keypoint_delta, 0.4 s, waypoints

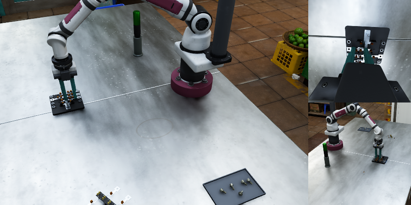R -320 701 896, 0 100 0, -95 0 -32, 23. Camera 728, 0 63 77, 100 0 0

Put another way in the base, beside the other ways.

R500500500514500505486500495
